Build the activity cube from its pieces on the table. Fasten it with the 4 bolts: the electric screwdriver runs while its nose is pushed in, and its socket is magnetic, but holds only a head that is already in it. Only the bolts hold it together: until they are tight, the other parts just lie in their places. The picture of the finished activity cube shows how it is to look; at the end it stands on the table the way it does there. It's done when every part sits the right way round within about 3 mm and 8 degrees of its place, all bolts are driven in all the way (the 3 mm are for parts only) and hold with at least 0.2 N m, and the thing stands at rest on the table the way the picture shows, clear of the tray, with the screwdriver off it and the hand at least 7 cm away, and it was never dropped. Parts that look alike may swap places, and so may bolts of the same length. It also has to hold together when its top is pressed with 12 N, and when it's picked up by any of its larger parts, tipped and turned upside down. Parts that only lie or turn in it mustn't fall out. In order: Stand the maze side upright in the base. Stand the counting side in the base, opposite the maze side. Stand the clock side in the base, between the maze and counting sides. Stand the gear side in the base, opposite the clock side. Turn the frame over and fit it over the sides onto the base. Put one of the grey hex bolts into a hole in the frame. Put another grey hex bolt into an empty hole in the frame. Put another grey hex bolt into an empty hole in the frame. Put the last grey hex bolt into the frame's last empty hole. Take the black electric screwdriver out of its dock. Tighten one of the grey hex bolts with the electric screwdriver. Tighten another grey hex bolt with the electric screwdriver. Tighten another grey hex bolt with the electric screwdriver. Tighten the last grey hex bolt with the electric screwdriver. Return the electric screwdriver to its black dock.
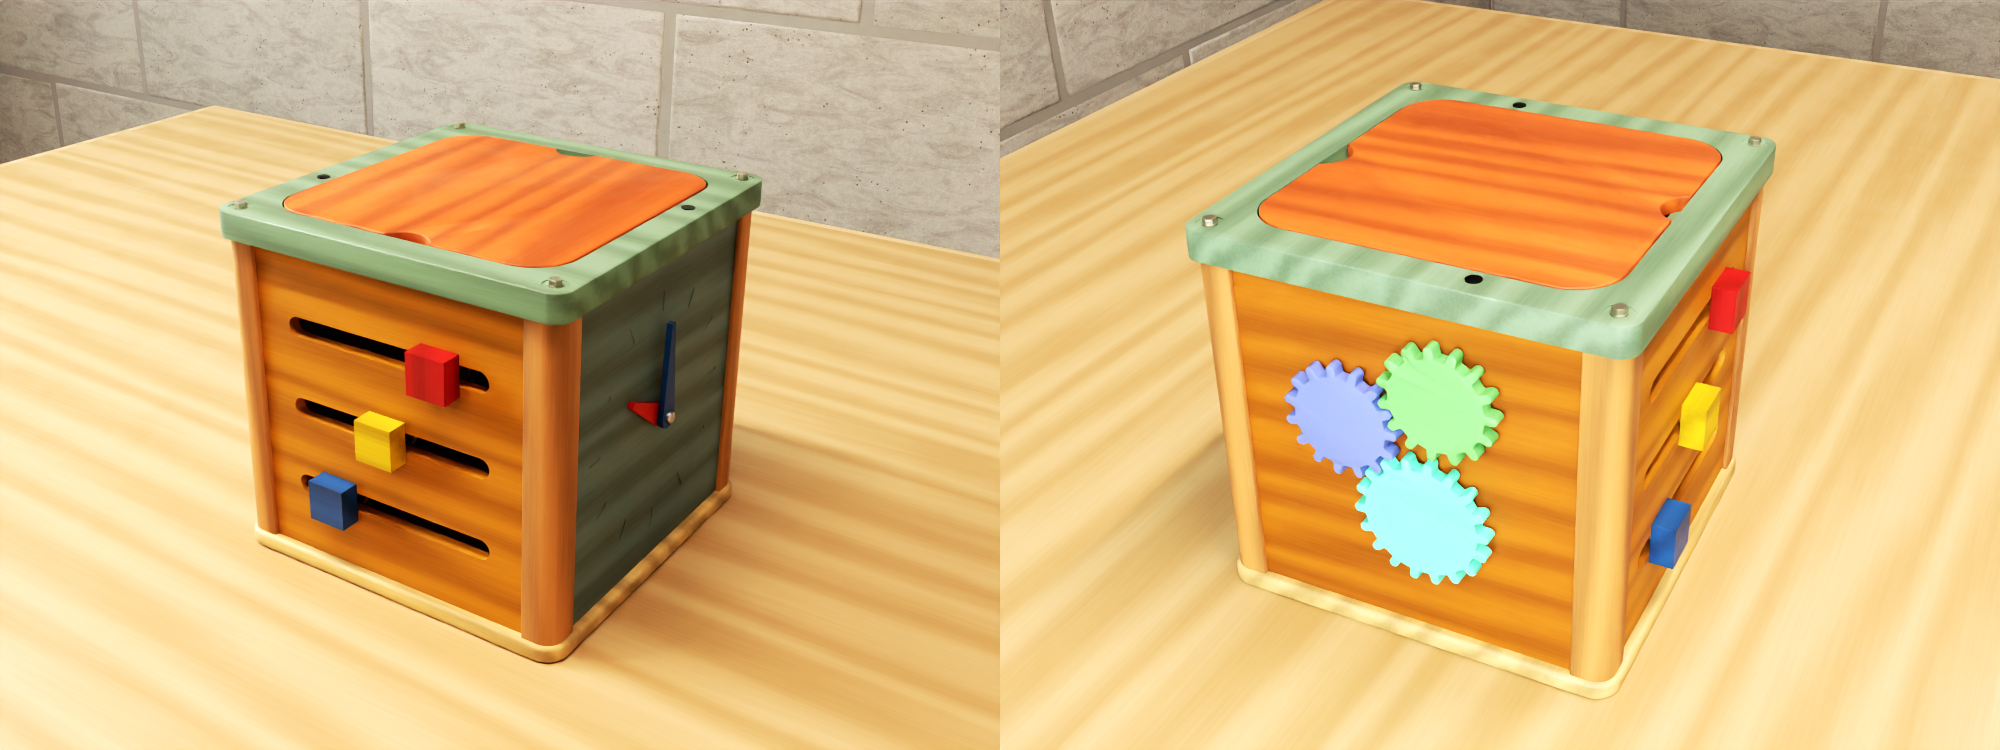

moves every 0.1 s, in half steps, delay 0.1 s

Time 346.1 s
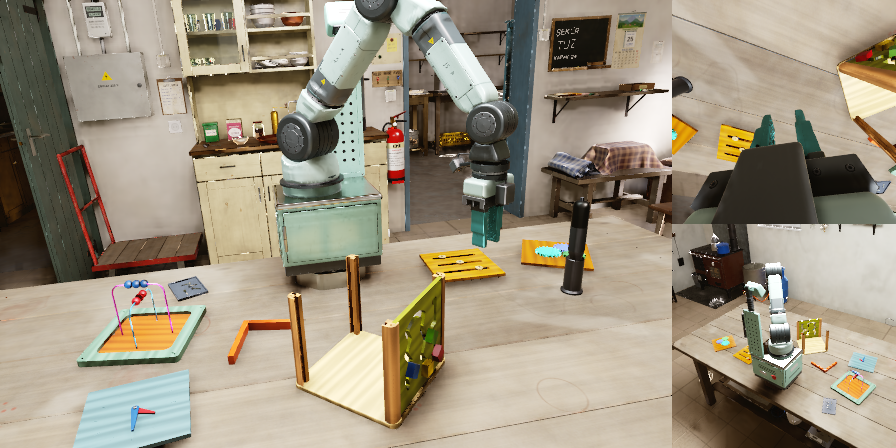C519 R569588463499600500425500434032e527469497

R531524598500446500500
R527524603501446502500e526502537
R524524601501446502500
R520528598502444499500
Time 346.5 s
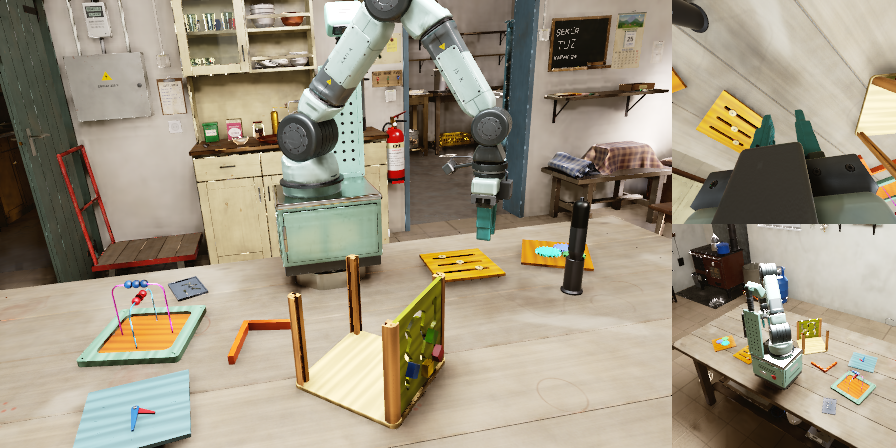C519 R576592483499600500455499411032e531468504

R515534600502442499500
R508536598500442500500
R502540596500442500500
R498548596500440500500
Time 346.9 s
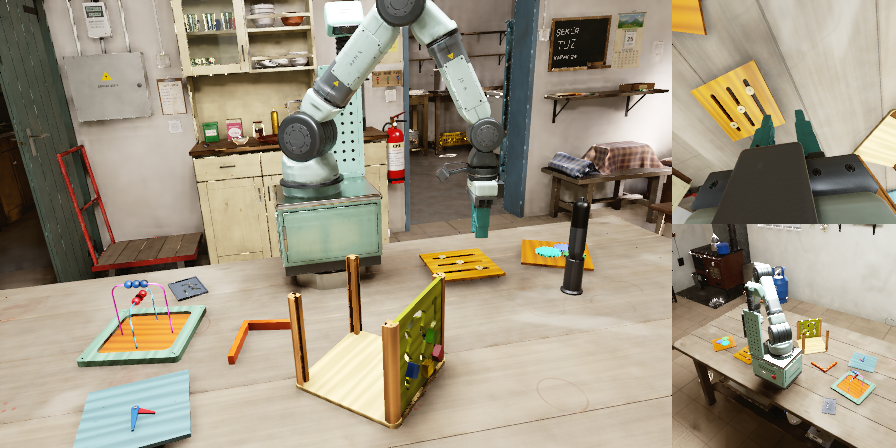C519 R578600504499600500496500400032e537470510

R494556591500438500500
R491560584500440500500
R488568572502442499500
R489572558502446499500
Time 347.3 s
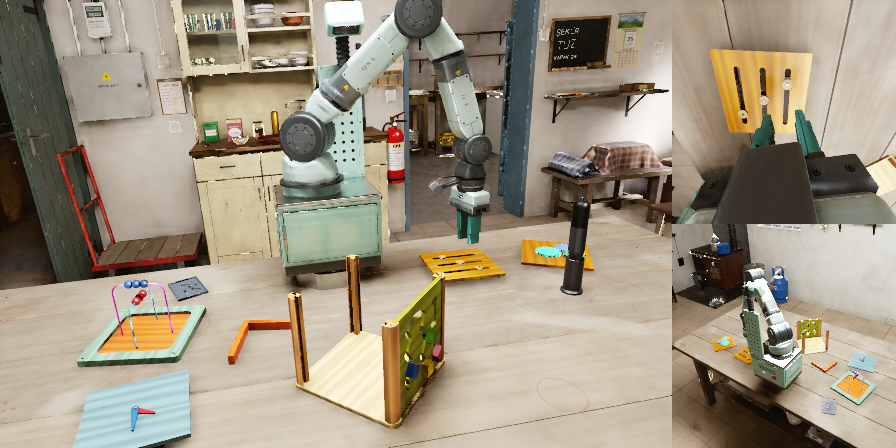C519 R577611522499600499539500408032e545476518

R492564538500462500500
R496550521500478500500
R500528504500492500500
hold
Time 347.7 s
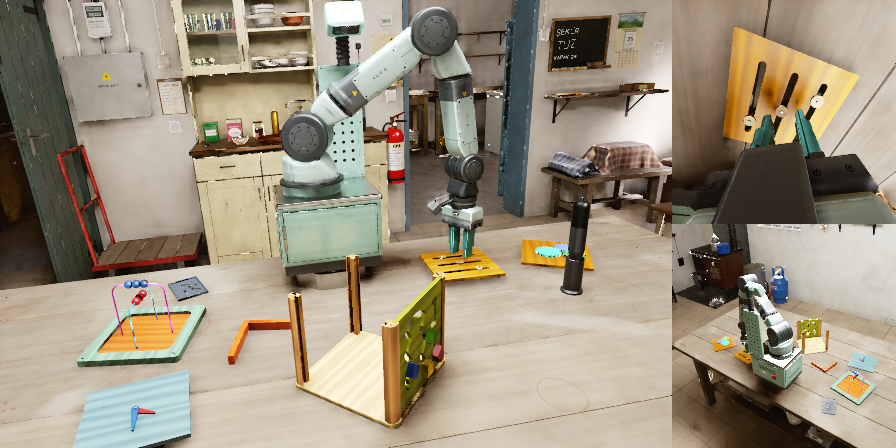C519 R575624529499600500560501420032e554485525

R500500500
hold
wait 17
R500506500
R501518502
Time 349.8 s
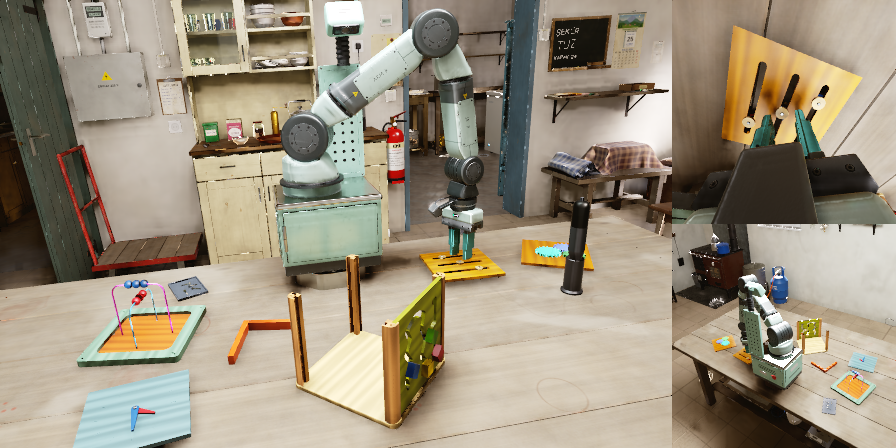C519 R575624529499600500560500420032e555486525

R500526504499500498500
R500522504
R499516503
hold
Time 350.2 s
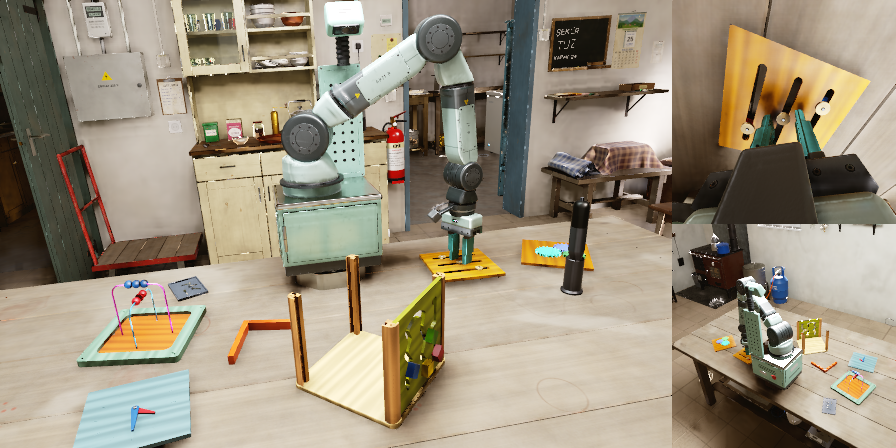C519 R575628529499600499560500420032e558490527

hold
R500500500500500500488
hold
hold
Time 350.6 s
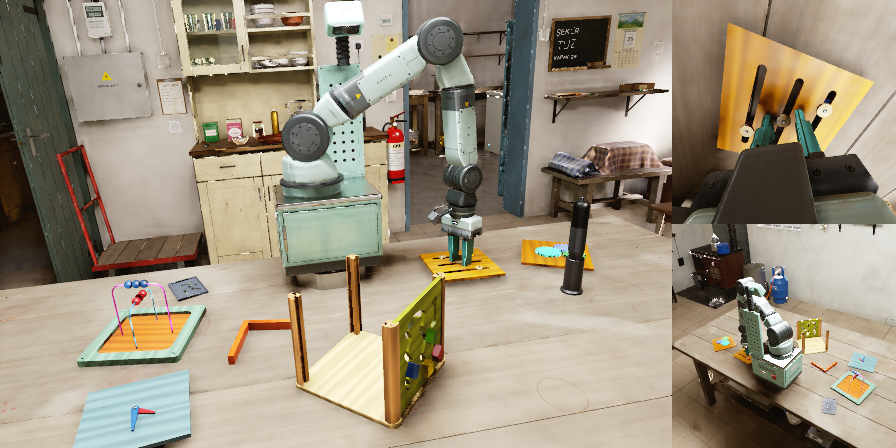C519 R575629529499600499560500420028e558490528

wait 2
R502502499
R502504499
R500506500
R499506498
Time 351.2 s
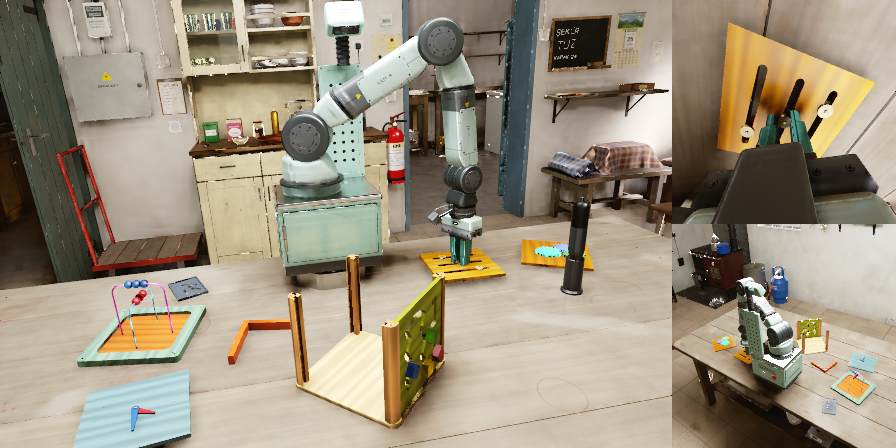C519 R575629529499600499560500420020e558491528

R499506498500500500497
R499506498500500500506
R500506500500500500490
R500502500
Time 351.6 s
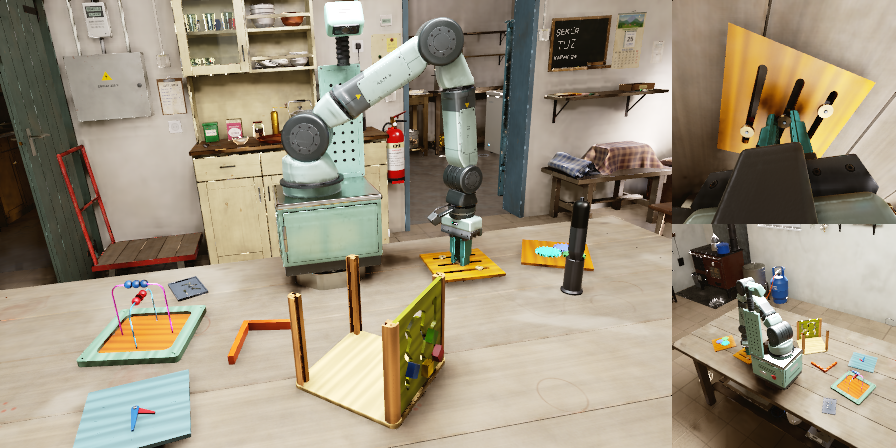C519 R575629529500600500559500420020e558491527

R500500500
hold
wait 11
R500494500
R499472498
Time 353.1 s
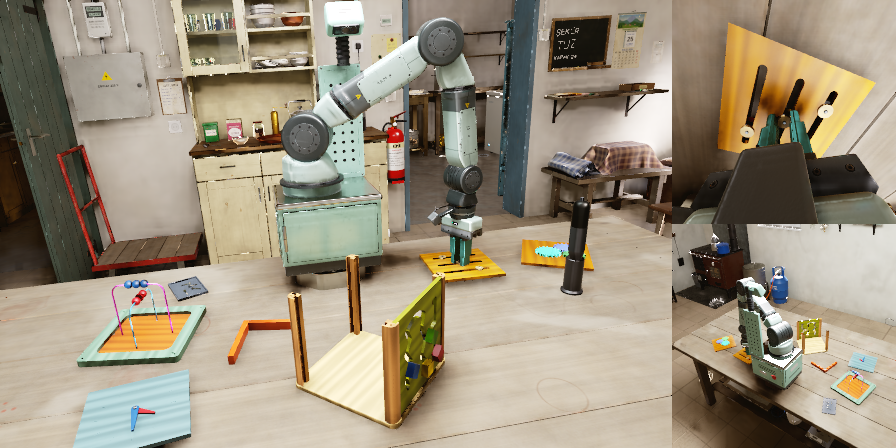C519 R575629529499600500560500420019e558491527

R500444494500504500500
R500418485500506500500
R503404471500510500500
R501406450500512500500
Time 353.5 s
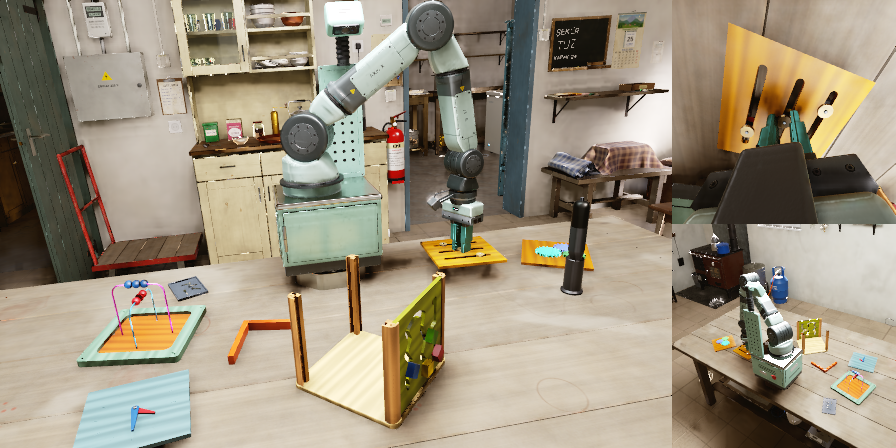C519 R575617527500600500557500418019e552482524

R500416431500512500500
R497424417500514500500
R494430410500514500500
R491438404500514500500
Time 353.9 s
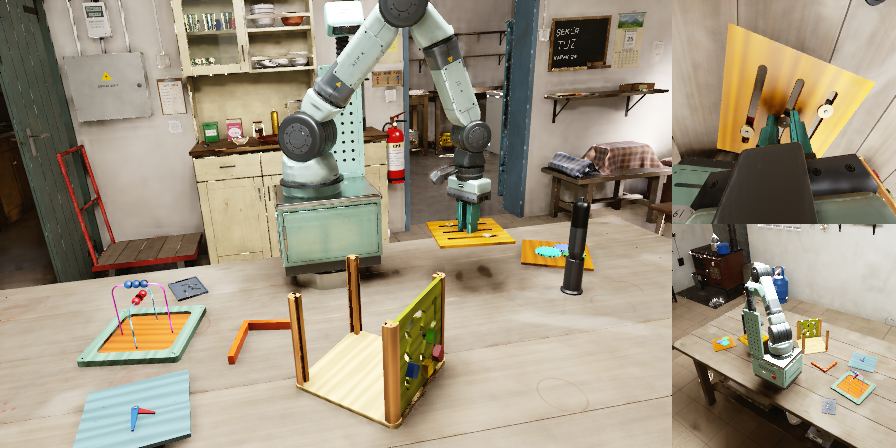C519 R575599512500600500549500413019e537470512

R488446406501514502500
R481452404501516502500
R473458401498516501500
R465462398498516501500
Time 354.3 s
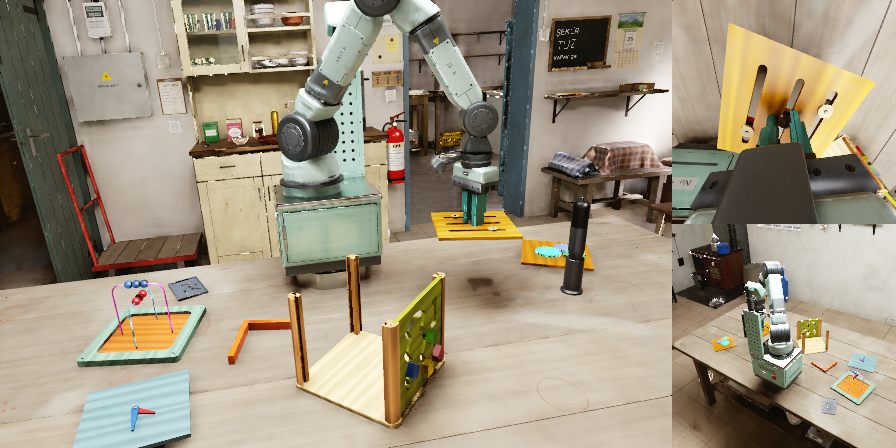C519 R572588493499600500540501408019e525465503

R460466397500514500500
R456472401500514500500
R447474403500516500500
R439478408500516500500
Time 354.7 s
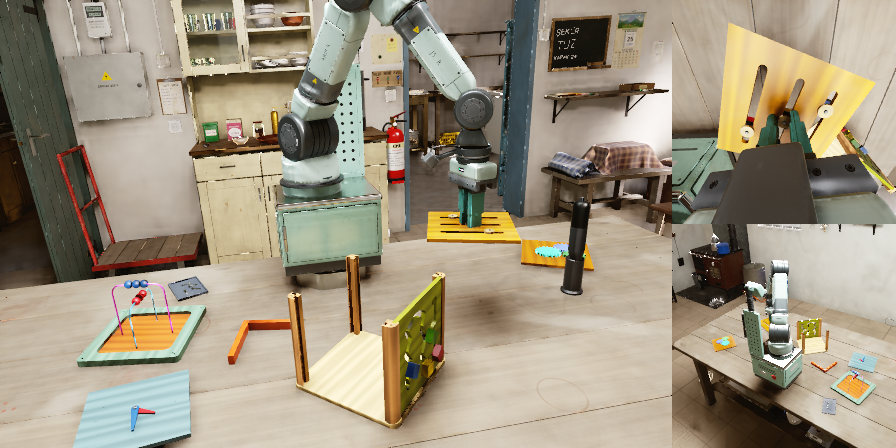C519 R563582472499600500529500404019e515462496

R434478412498514501500
R430478418498514501500
R425478421500514500500e463494489
R422484424500514500500
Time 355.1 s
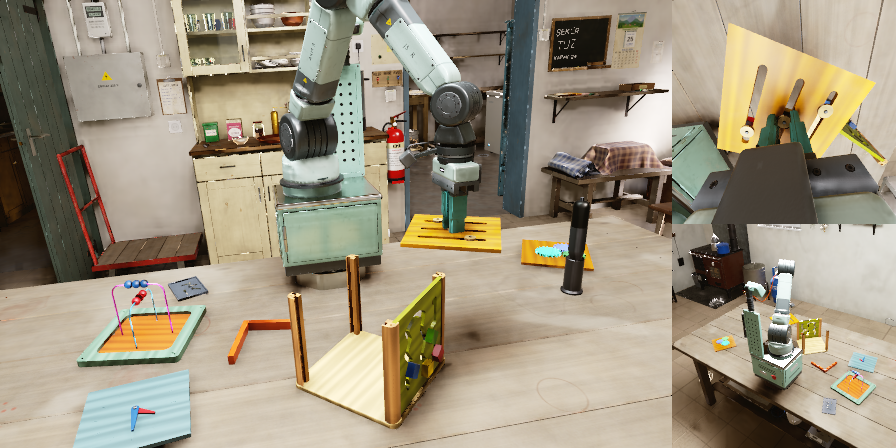C519 R549577454499600500519500402019e505461492

R416488426498516501500
R414492431498516501500
R410494433500516500500
R406498439500516500500
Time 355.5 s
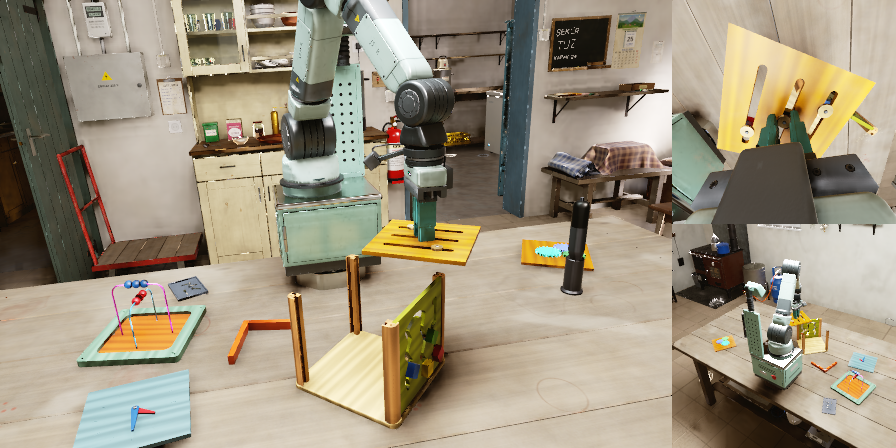C519 R532575439499600500508500400019e498461489

R405504446501516502500
R406512454501518502500
R418522464500516500500
R448532478498512501500
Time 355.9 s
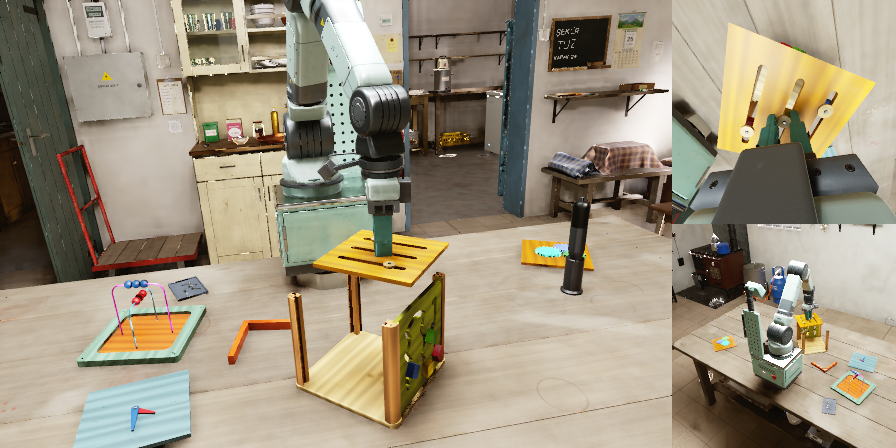C519 R512576428499600501496501400019e490462484

R475534491
R492520497500502500500
R497506499
hold
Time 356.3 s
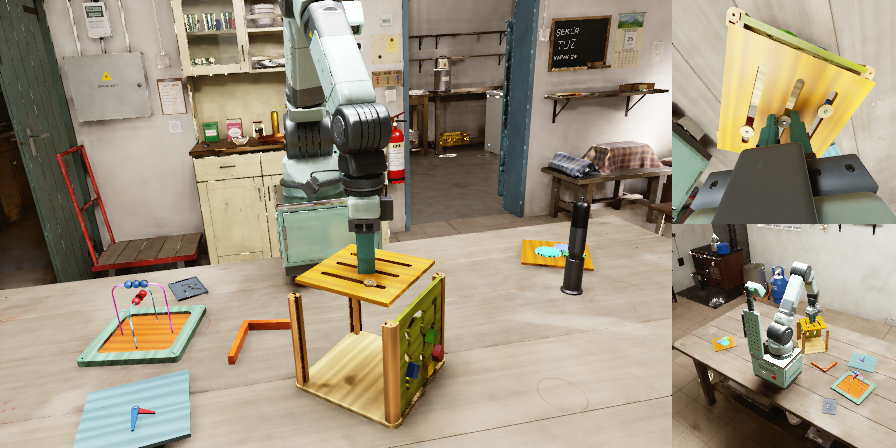C519 R507582426499600501492501400019e488465480

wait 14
R500500500
R500504500
R501508497
R501510497
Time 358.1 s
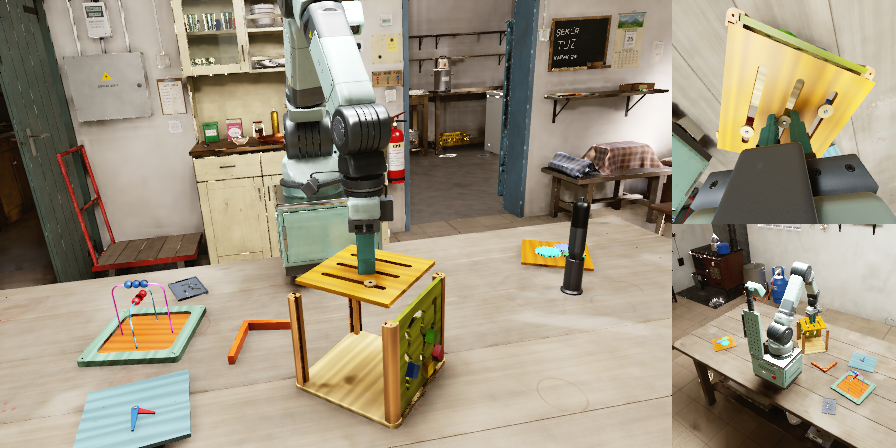C519 R507582426499600501492501400019e488465480

R502510499
R500512500
R500512500
R500510500
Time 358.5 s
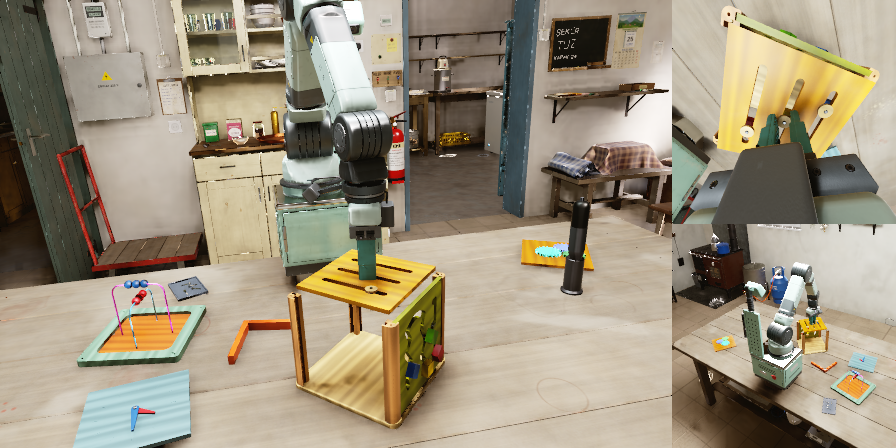C519 R507585426499600501492501400019e488466478

R502508499
R500508500
R500506500
R500504500
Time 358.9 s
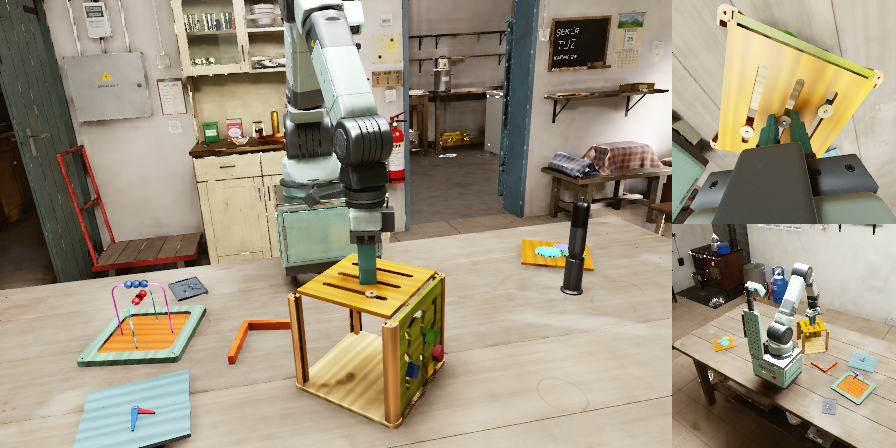C519 R508587425499600501492501400019e488467477

R500504500
R500504500
R500504500
R500500500
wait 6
R498498501
hold
hold
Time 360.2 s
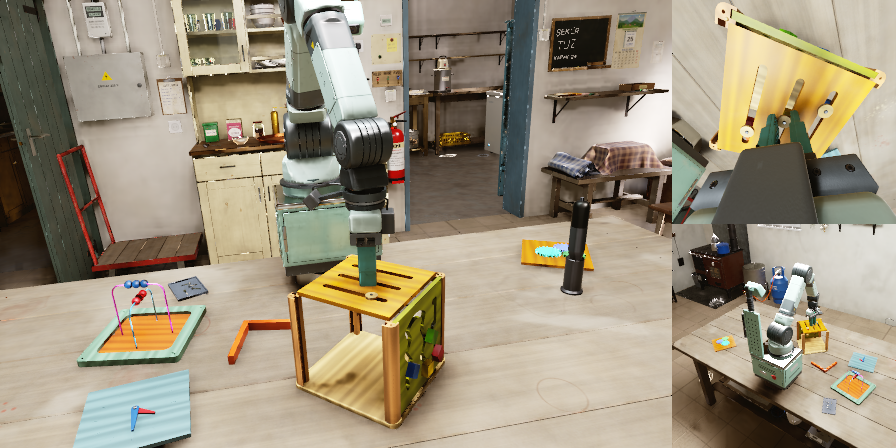C519 R507587425499600501492501400019e488467477

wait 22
R500500500500502500521
hold
R500500500500500500500
hold
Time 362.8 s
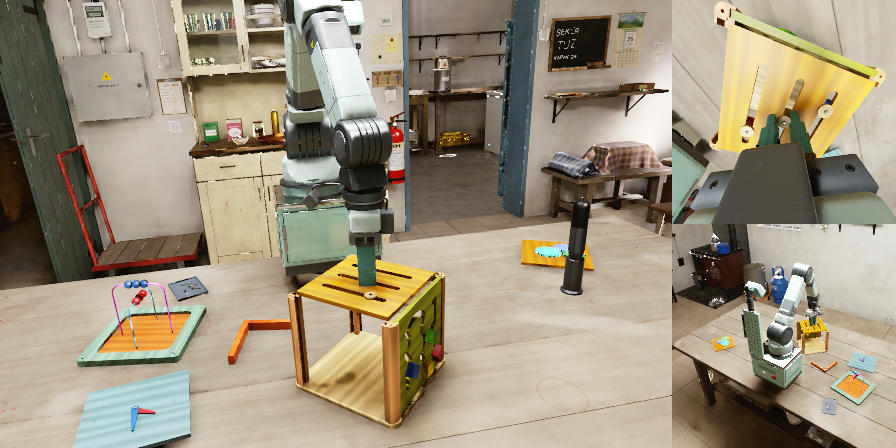C519 R507587426499600501491501400023e488467477

hold
hold
R501498502
R503482501497504503500
R506462504493510509490
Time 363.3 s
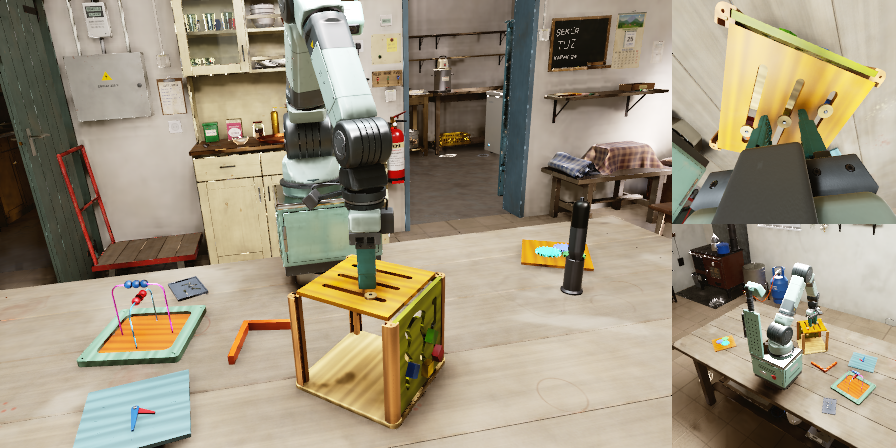C519 R507587426499600501491501400040e488467477

R512448514492522523500
R519444527491534536500
R525452535488538544500
R526466537482536546500
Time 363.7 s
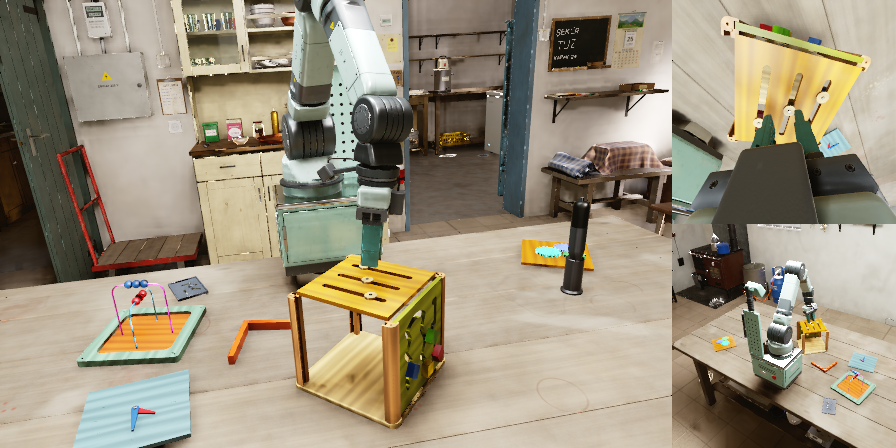C519 R510578429484599496478493403030e497463486

R524480538474532547500
R523486536468528548500
R520492533463520543500
R520498533458516541500
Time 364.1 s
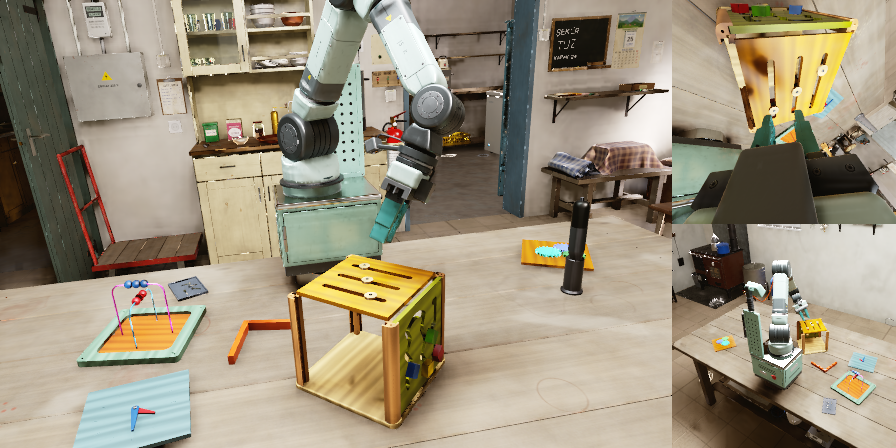C519 R514572436451586487462466414030e515463495

R517502532455510538500
R516504528453504534500
R515510526450496531500
R517514526449492527500
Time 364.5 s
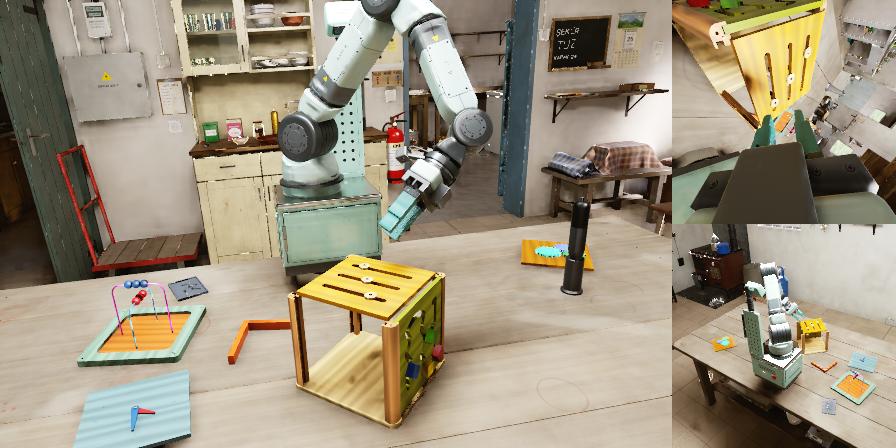C519 R518572442430563467470432433030e532470503

R515516522449486523500
R515520520450482520500
R514526518450476516500
R512532514451472513500
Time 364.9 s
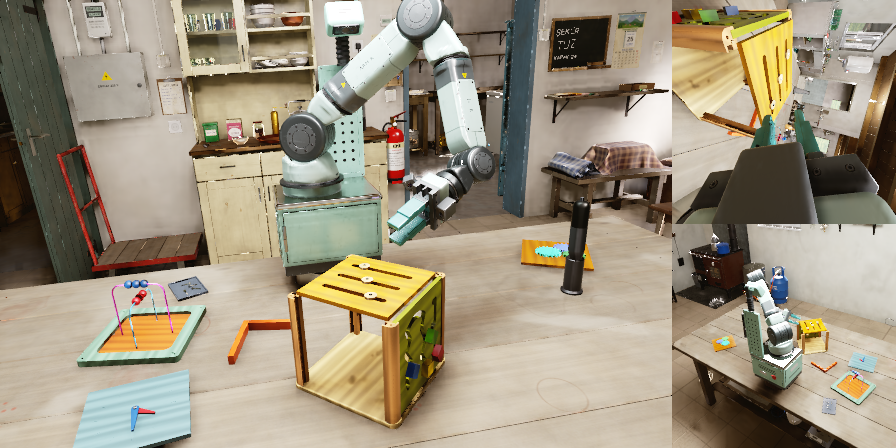C519 R521575447425533442489408461030e551483515

R507538508456470509500
R503544503459468506500
R498540496472478501500
R494532490482490499500
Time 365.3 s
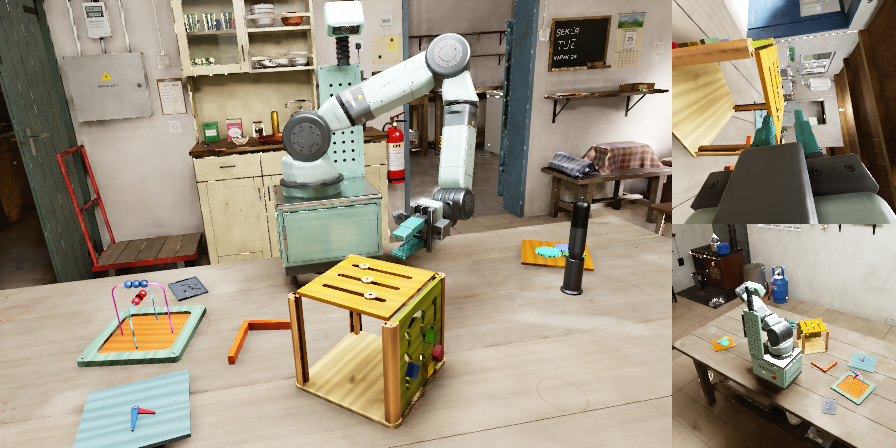C519 R523583449439506421501400492030e566505528

R494518490490498497500
hold
hold
hold
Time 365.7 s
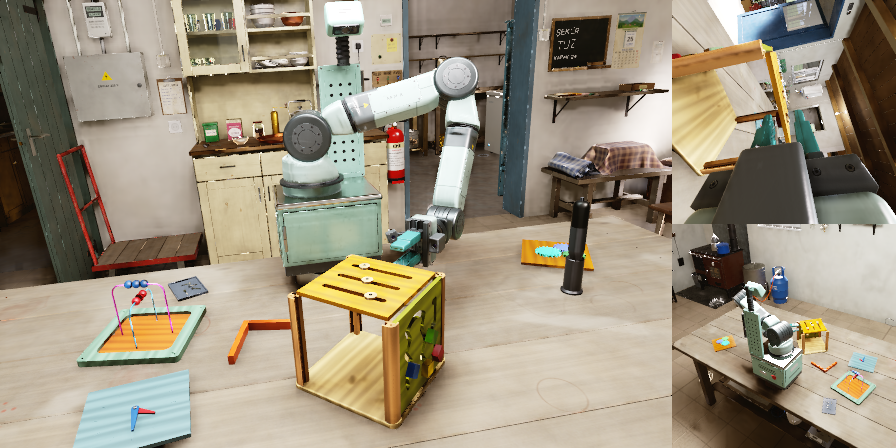C519 R522587447443499418501400501030e569515530

hold
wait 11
R499502498
R494502491
R487502484
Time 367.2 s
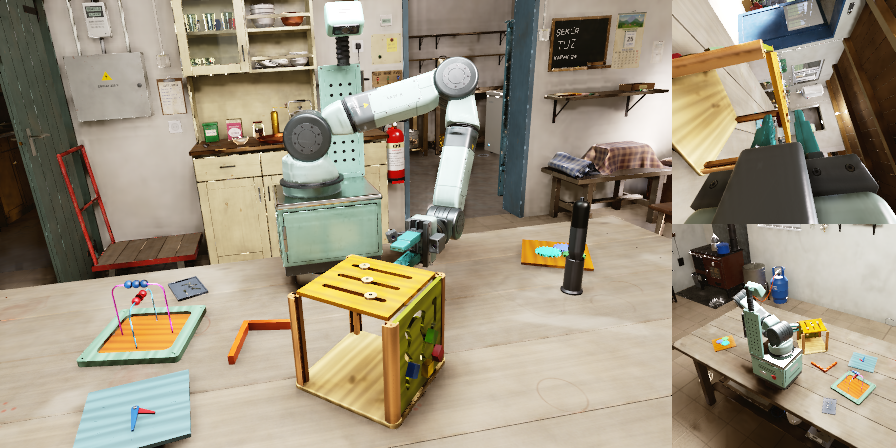C519 R522587447442499418500400501030e569515530

R482502477
R481502473502502499500
R481502473
R482502477
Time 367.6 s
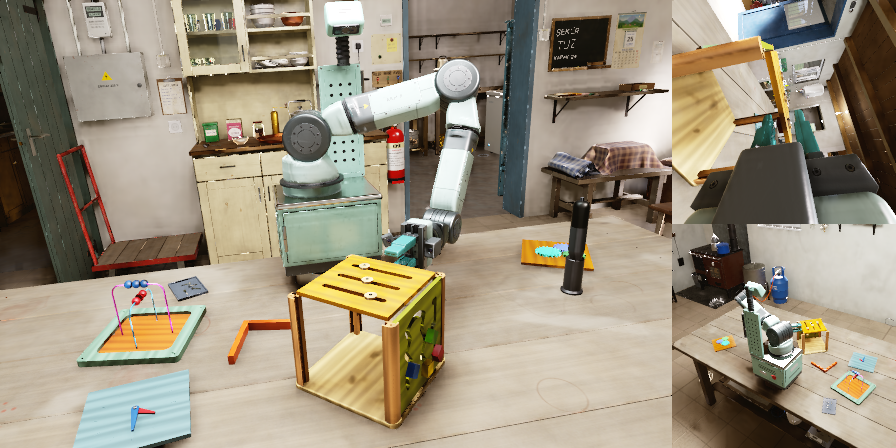C519 R519587442442500419500400500030e569516526

R490502485
hold
R499500498
R500500500500500500470
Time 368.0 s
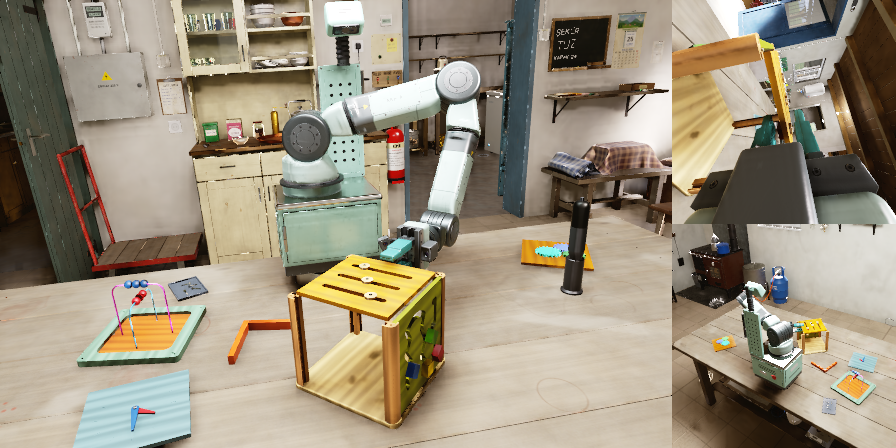C519 R517588439442500419500400500030e569517524

hold
hold
hold
hold
hold
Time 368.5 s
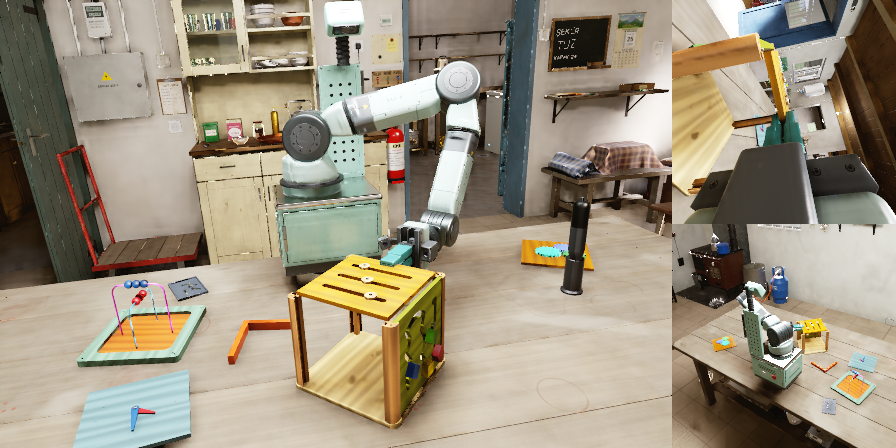C519 R517588439442500419500400500007e569517524

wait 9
R500496500
R500480500507500495500
R501462502513500490500
R496440502523498482500
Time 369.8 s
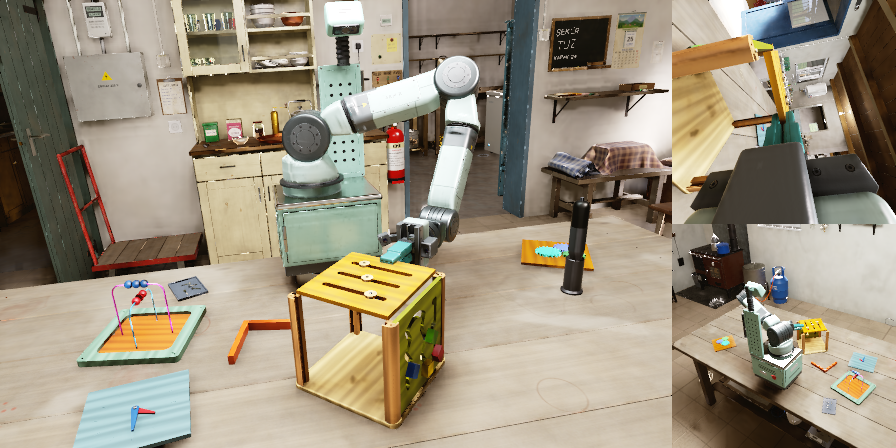C519 R517585439442504419498400496006e568514524

R492430501530496479500
R486424502533494476500
R481428501534494478500
R476432499534492478500
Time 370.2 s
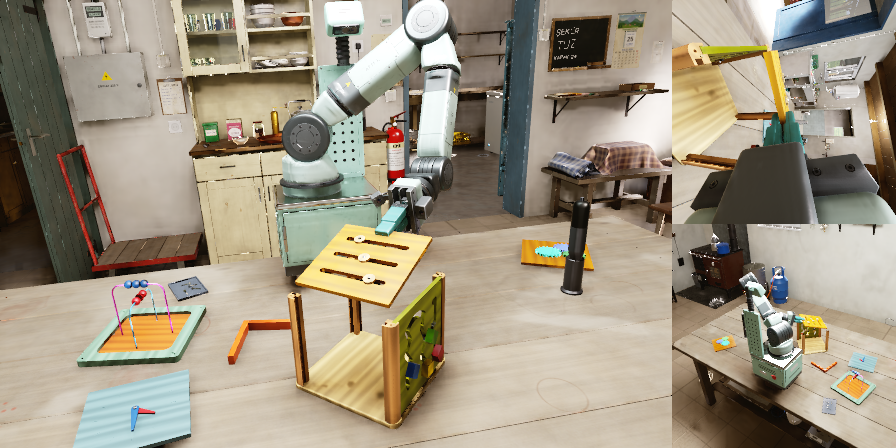C519 R515571440447531421483405474006e554484523

R472436496534490478500
R470442495536488477500
R467446494537486479500
R467452492534484482500
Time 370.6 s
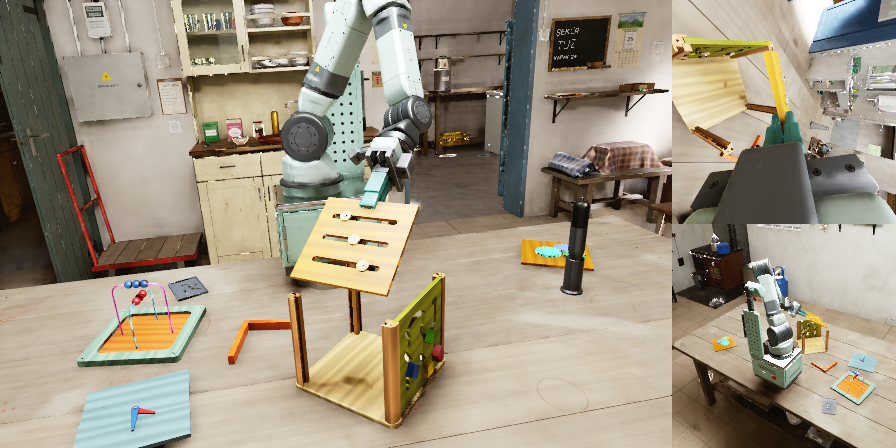C519 R509559439461560430471420448006e521457522

R468456489533484485500
R471462488529484486500
R474468489525484488500
R476474488524484490500
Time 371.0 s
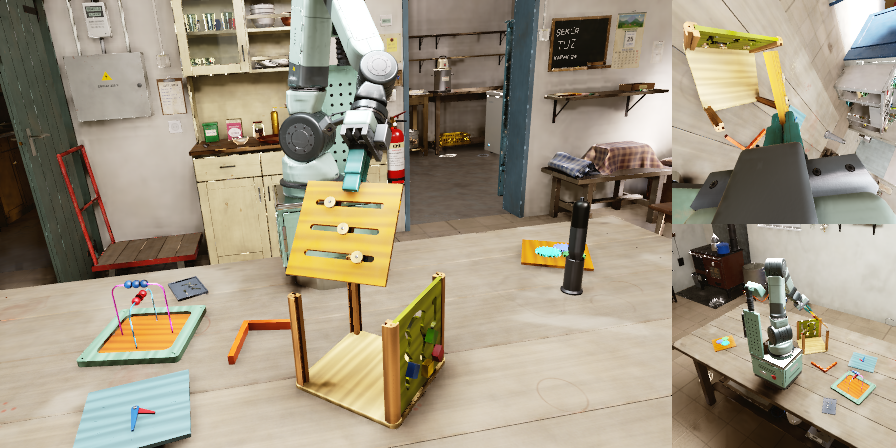C519 R502550437476578443469438428006e492448524

R476478488525484492500
R478480487523484493500
R478480487523482493500
R479482487526480494500
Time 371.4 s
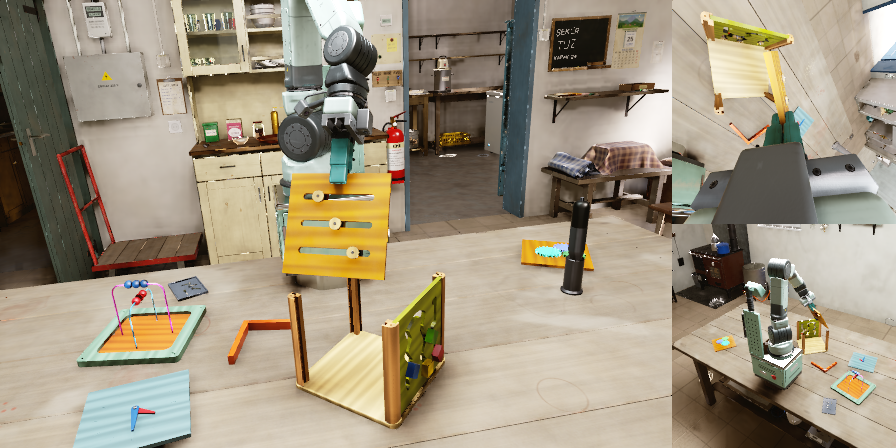C519 R497546435487589456474454415006e483448525

R479484487526480494500
R479486480528478495500
R480488478531474496500
R484490472535466496500
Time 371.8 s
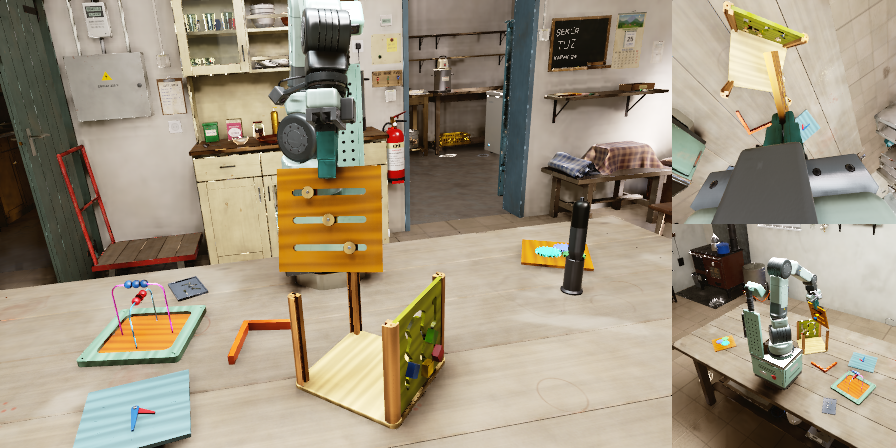C519 R493543432496596473486473405006e487448522

R486492471540460497500
R492498471541454501500
R498504475541452505500
R508510482541448509500
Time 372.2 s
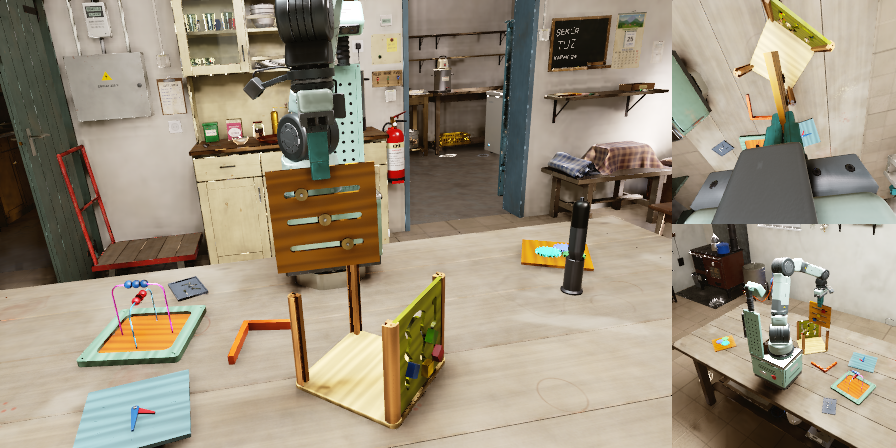C519 R491542426501600502515502401006e499454504

R514514488539446512500
R522518495534444514500
R528522506530440516500
R534526519524440516500
